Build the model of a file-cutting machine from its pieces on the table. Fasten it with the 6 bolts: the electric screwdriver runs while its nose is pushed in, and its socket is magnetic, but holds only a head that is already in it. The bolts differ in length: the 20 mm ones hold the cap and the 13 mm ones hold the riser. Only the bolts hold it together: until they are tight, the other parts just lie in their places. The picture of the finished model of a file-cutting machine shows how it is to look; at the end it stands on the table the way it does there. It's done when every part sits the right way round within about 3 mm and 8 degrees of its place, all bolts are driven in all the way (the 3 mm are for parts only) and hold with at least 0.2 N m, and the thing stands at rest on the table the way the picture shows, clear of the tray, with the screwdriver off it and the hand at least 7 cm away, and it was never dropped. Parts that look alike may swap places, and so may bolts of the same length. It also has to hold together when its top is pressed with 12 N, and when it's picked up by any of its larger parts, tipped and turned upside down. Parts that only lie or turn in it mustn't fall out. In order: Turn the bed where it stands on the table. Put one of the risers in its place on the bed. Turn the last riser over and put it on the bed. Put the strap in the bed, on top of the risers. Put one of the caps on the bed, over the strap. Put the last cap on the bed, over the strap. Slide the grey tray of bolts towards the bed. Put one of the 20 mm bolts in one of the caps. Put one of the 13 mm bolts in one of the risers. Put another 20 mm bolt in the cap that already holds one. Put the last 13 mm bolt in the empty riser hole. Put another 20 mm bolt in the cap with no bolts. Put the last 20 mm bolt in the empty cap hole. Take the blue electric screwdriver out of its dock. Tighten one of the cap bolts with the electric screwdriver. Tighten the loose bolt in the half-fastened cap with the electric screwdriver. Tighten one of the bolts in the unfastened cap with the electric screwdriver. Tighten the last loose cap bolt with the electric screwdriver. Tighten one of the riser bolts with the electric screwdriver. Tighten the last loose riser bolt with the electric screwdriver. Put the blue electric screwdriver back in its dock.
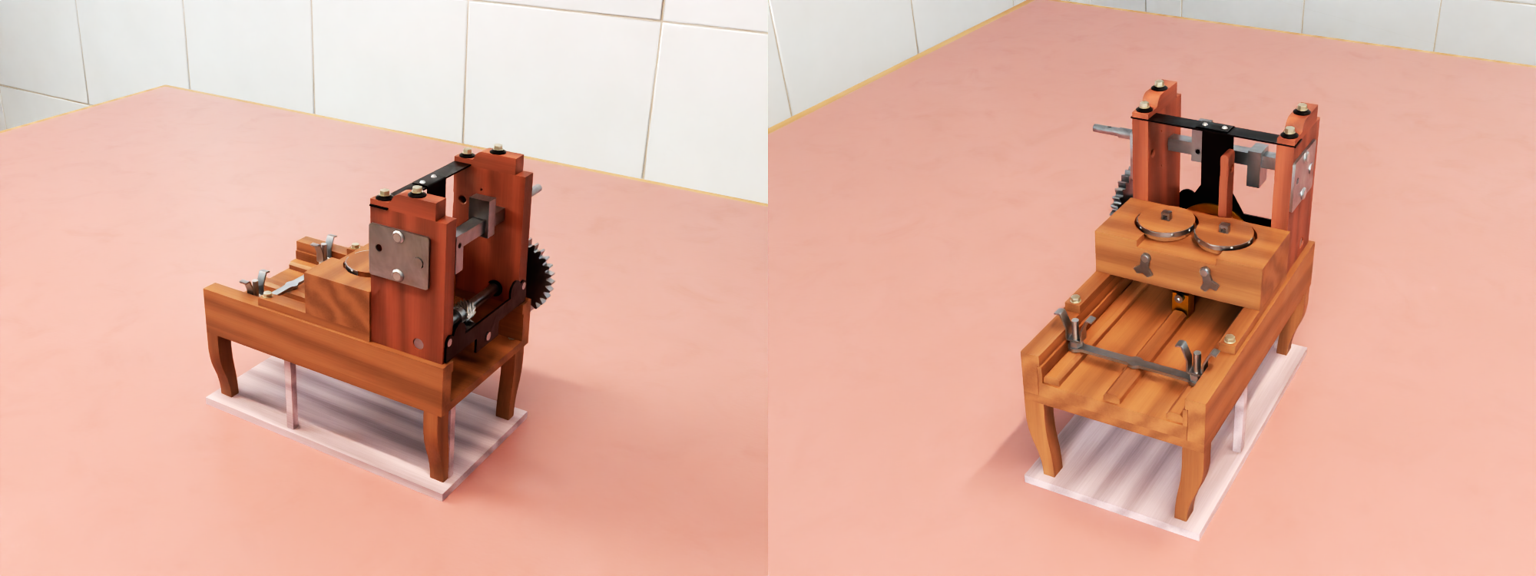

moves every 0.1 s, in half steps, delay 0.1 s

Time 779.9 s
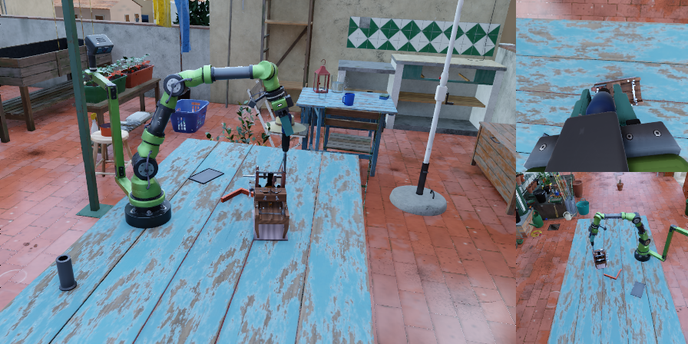C524 R531617600539592502505500400039e432579602

hold
hold
hold
hold
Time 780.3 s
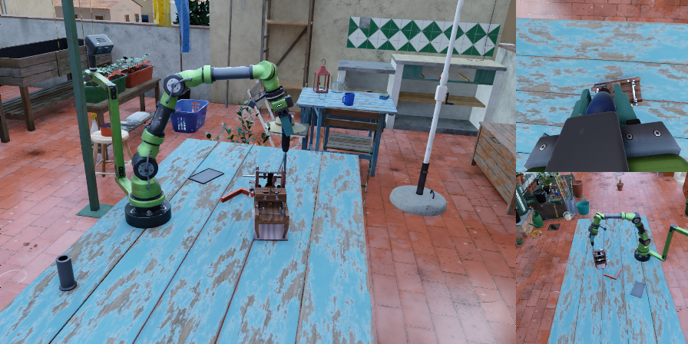C524 R531617600539592502505500400039e432579602

hold
R502516499
hold
hold
